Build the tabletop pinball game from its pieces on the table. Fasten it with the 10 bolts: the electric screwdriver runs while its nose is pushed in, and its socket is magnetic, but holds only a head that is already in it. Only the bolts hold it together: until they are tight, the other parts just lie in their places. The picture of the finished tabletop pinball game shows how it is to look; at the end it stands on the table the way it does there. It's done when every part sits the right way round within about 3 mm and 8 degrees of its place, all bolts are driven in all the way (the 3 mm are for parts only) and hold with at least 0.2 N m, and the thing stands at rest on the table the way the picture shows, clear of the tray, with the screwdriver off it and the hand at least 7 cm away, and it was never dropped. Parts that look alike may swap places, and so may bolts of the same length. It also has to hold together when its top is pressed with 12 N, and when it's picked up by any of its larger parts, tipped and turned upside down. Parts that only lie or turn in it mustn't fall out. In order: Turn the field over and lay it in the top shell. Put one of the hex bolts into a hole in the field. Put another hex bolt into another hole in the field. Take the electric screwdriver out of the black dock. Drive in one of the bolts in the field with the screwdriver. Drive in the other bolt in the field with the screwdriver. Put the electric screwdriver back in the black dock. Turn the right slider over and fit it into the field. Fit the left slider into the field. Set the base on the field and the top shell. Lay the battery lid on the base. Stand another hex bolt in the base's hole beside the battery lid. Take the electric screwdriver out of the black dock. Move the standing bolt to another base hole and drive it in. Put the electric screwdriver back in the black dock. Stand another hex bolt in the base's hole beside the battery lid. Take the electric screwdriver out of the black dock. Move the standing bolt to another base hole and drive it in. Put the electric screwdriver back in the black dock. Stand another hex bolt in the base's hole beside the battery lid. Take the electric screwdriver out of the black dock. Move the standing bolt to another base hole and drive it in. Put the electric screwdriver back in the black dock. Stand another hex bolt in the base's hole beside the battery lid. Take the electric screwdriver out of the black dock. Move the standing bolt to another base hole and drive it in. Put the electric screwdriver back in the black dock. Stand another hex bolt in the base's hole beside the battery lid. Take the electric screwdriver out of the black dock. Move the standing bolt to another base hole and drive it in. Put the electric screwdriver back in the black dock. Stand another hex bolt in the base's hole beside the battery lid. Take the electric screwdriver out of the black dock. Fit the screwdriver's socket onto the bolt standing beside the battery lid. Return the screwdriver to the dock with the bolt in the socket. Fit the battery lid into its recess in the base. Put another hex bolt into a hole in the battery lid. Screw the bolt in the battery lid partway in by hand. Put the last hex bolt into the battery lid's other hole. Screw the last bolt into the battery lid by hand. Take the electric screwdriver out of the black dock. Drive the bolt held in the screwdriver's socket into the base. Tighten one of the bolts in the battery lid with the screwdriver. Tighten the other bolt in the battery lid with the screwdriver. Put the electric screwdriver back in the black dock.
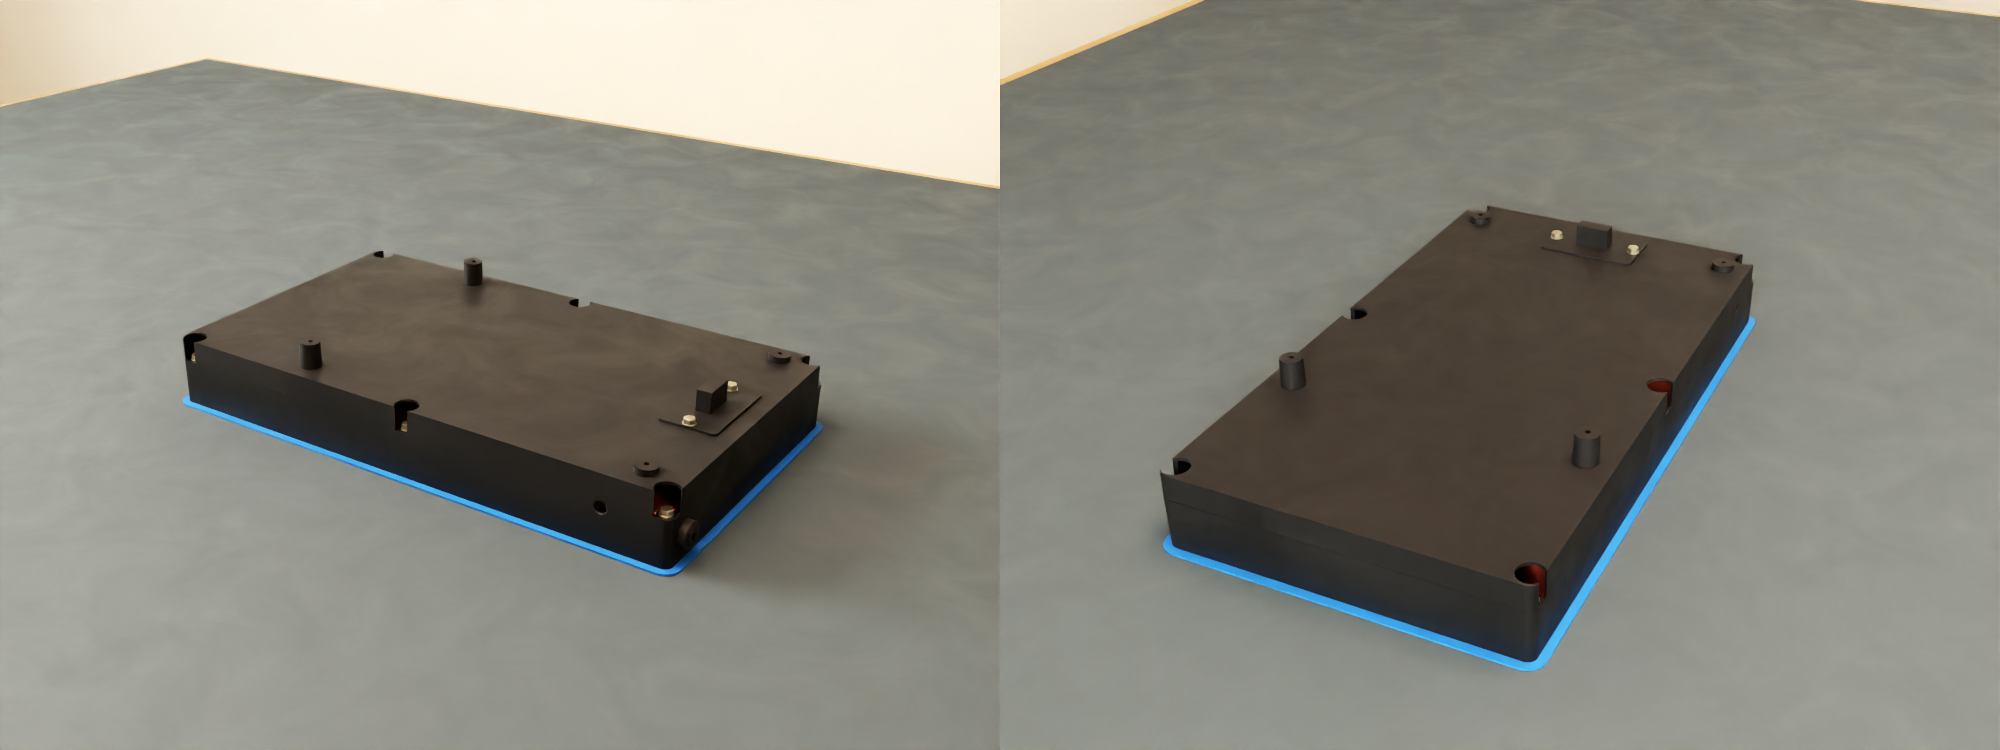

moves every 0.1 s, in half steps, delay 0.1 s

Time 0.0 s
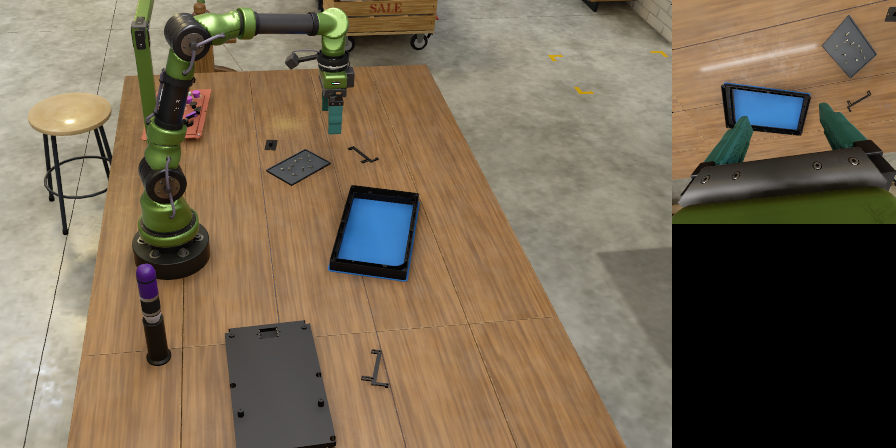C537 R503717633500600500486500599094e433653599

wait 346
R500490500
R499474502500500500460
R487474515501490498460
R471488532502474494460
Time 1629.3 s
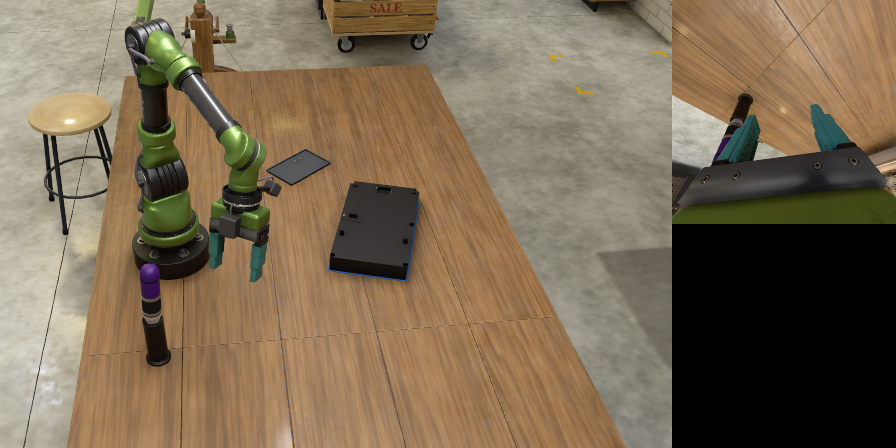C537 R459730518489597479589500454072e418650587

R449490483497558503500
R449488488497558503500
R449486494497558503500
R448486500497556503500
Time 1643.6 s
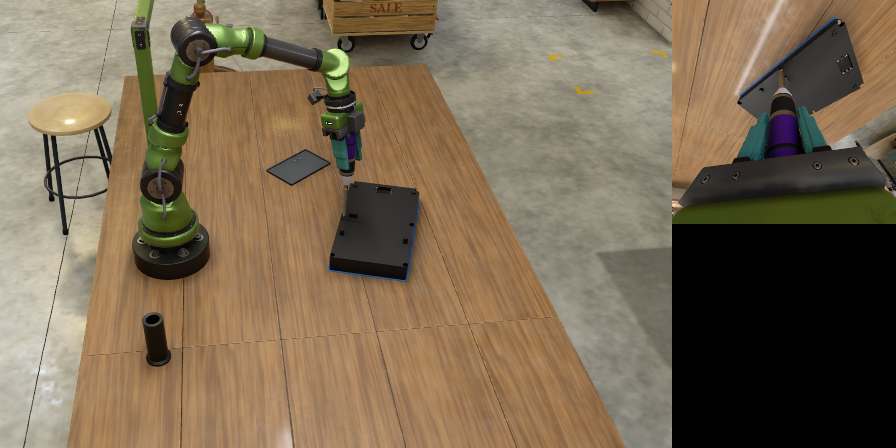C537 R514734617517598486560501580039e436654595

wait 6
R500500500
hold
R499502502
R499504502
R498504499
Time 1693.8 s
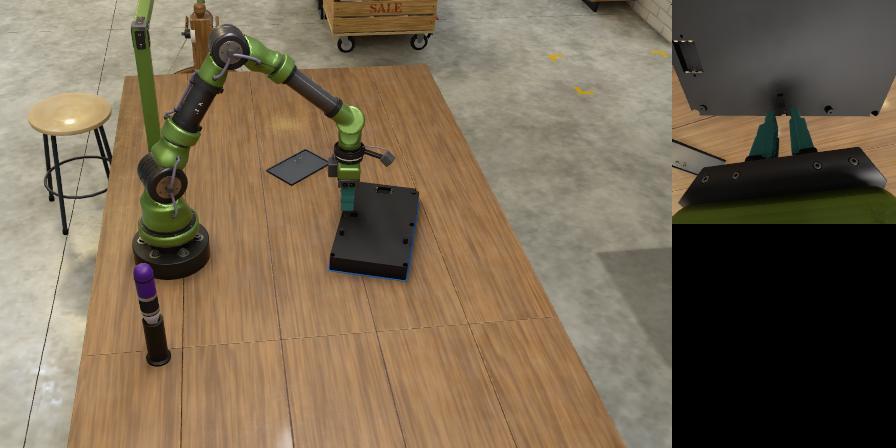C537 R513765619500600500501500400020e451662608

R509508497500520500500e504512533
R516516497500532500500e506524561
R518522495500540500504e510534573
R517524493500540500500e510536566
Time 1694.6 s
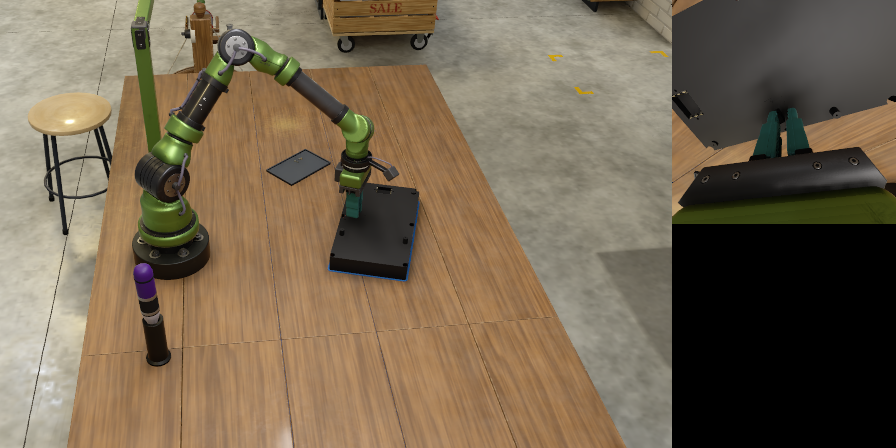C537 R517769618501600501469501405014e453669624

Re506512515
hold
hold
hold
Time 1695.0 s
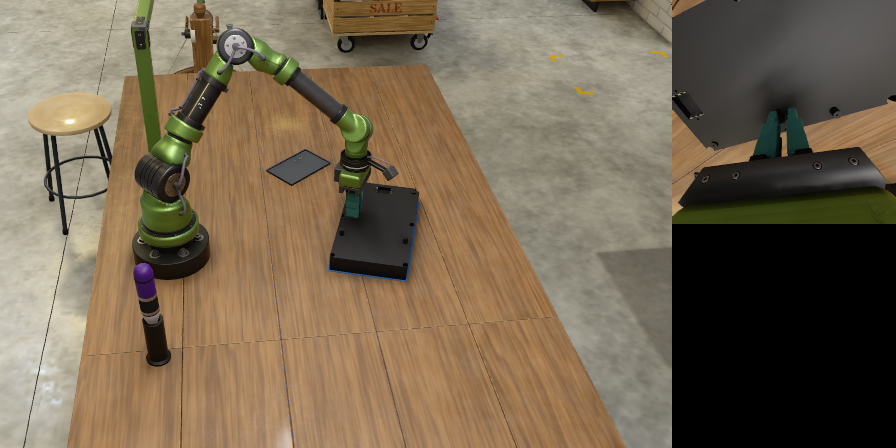C537 R517769618502600501469501405014e452669626

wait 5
R494518500
R497512501
R497510501e505510510
R498510499
hold
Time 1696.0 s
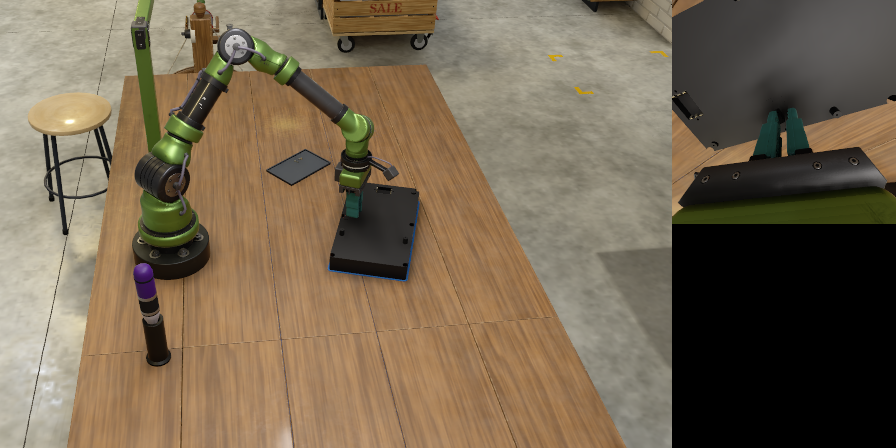C537 R517769618501600500468501405014e452670626

hold
hold
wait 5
R498508499
R498508499500500500496e501508509
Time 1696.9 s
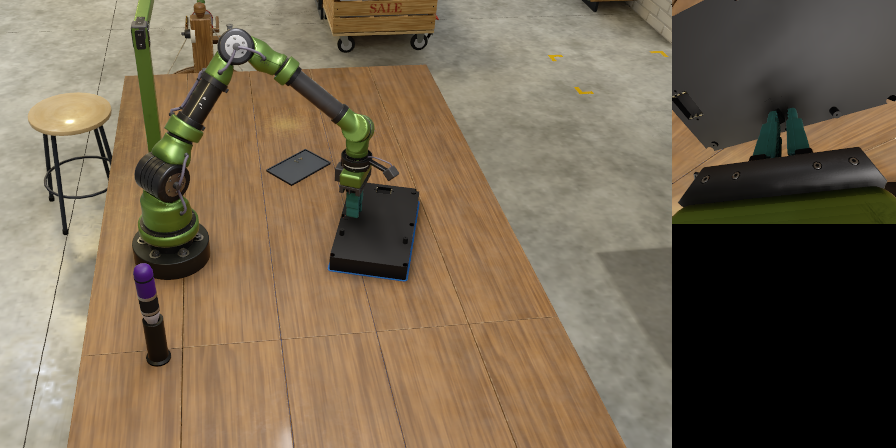C537 R517769618501600500469501405014e452670627

hold
hold
hold
R496508499499498502497
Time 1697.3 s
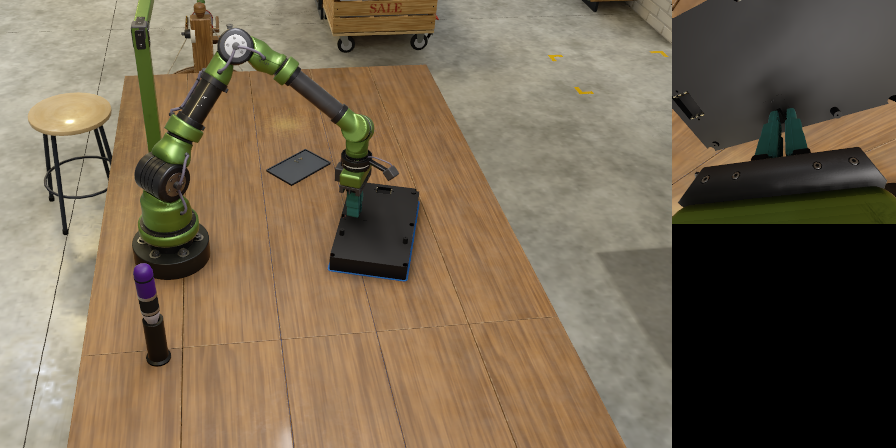C537 R518769618501600501468501405010e452670628

hold
R497508497499500502497
hold
hold
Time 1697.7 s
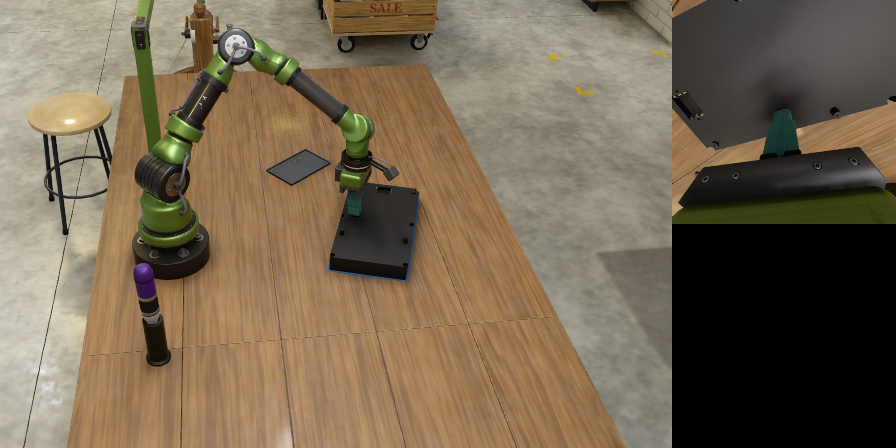C537 R518769618501600501469501405000e452671628

hold
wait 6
R496508499497500501520
hold
hold
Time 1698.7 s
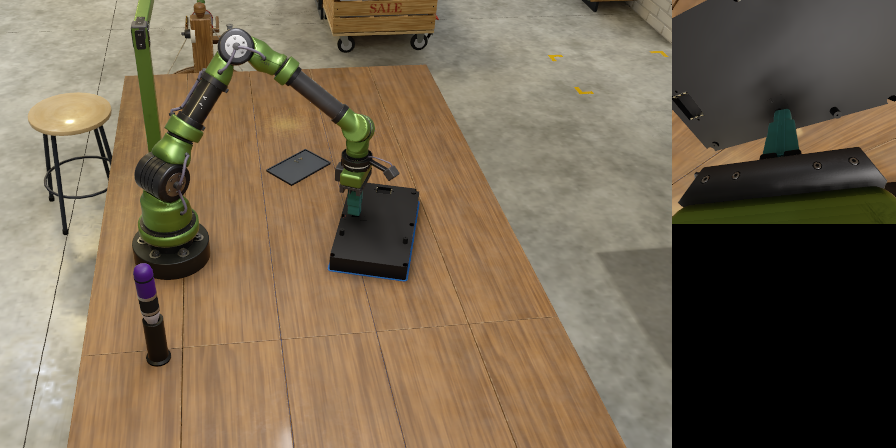C537 R518769618501600500468500405000e452671628

hold
hold
hold
hold
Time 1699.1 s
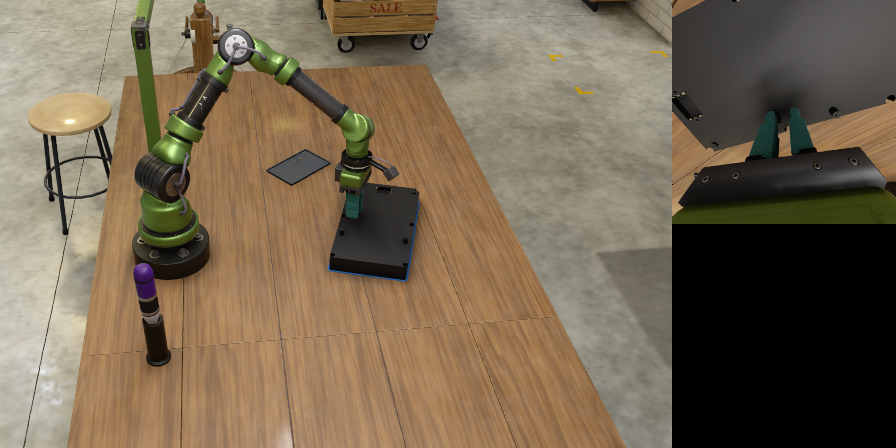C537 R518769618501600500468500405020e452671628

hold
hold
hold
hold
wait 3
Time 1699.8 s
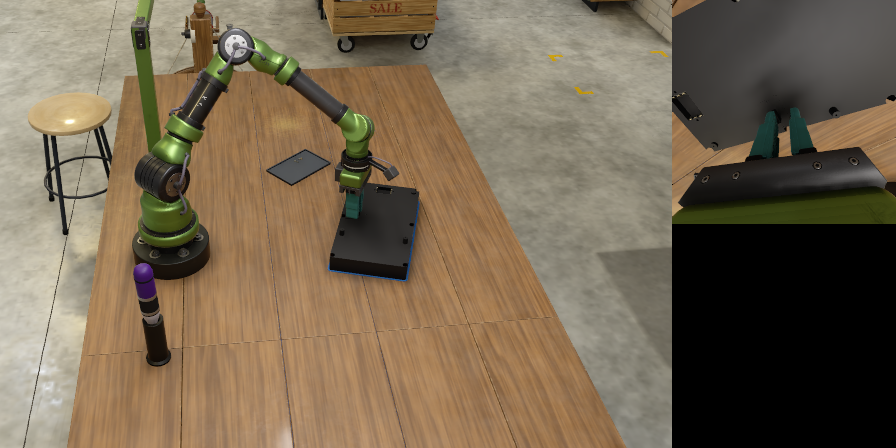C537 R518769618501600500468500405020e452671628

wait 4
R497504501
R497492501e496502507
R497478501e487500513
R488462505e473492512
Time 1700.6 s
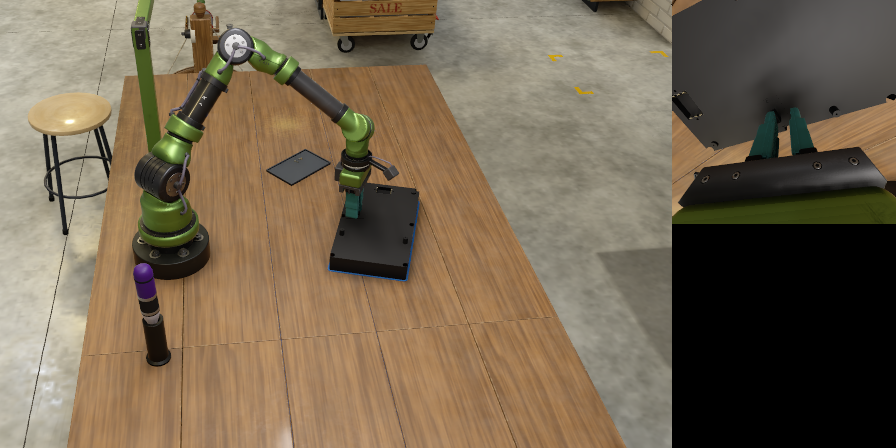C537 R517769618500600500468500405020e452671629

R479458508e465486510
R477480507
R482502505
R491514501
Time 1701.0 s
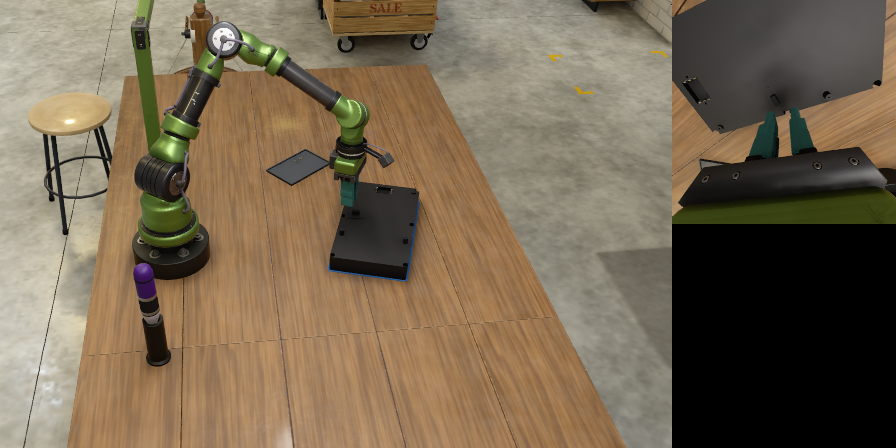C537 R514762619500600500468500405020e445669631

R497518501
R500512500
hold
hold
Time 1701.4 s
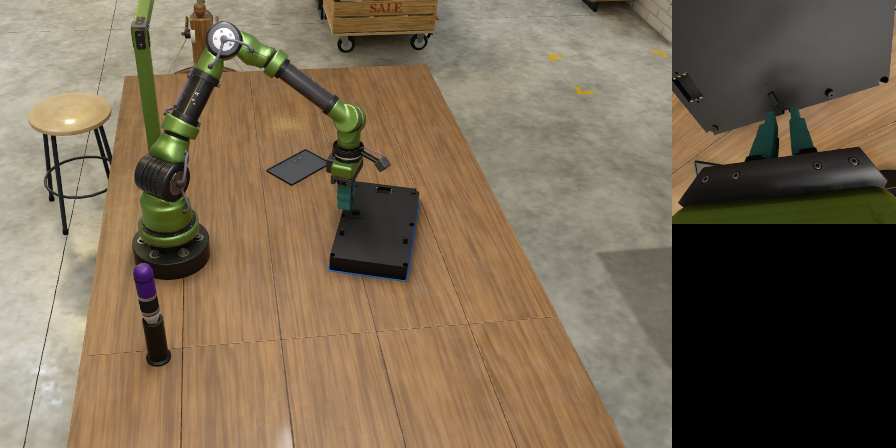C537 R513765620500600500469500405020e446669631

hold
hold
hold
hold
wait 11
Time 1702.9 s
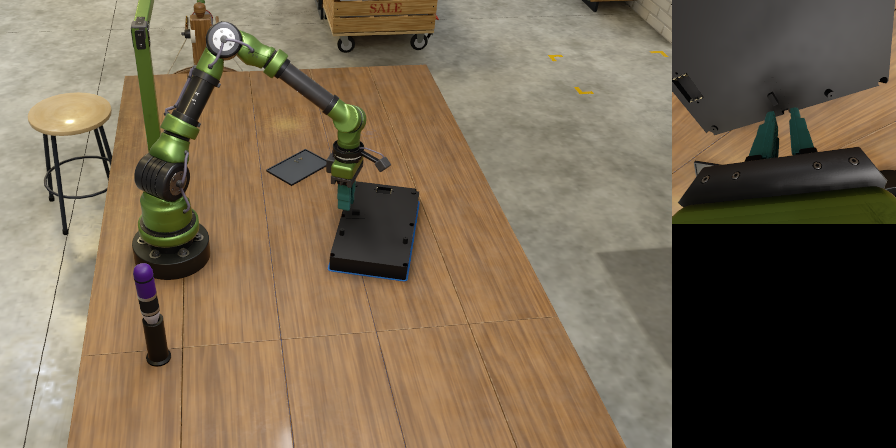C537 R513765619500600500469500405020e446669631

hold
hold
hold
hold
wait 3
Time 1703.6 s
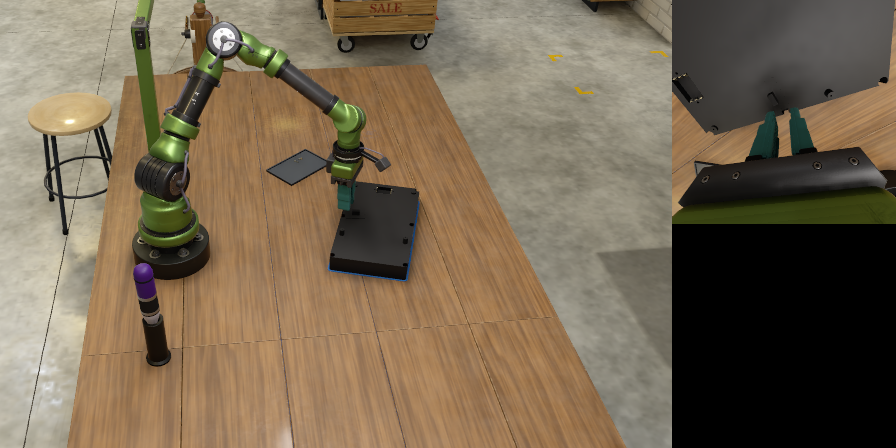C537 R513765619500600500469500405020e446669631

hold
hold
hold
hold
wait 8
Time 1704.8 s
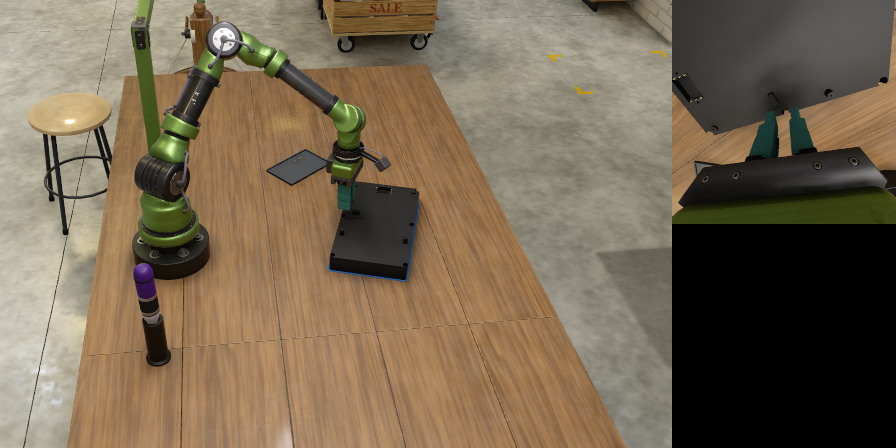C537 R513765619500600500469500405020e446669631

hold
hold
hold
hold
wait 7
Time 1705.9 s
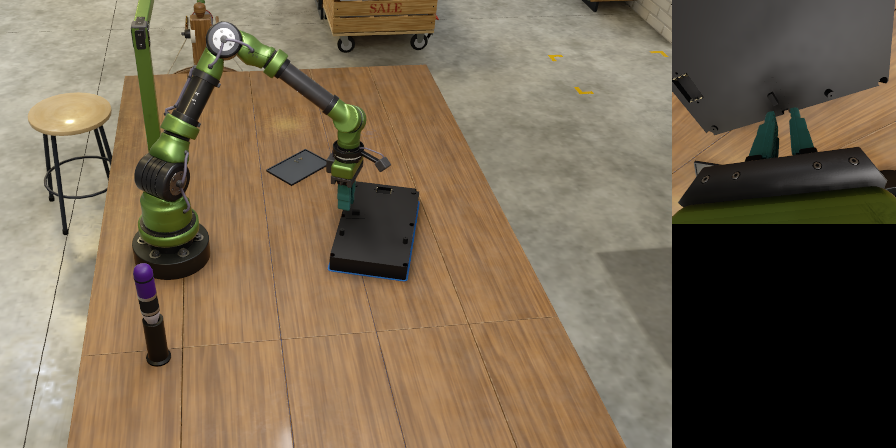C537 R513765619500600500469500405020e446669631

hold
hold
hold
hold
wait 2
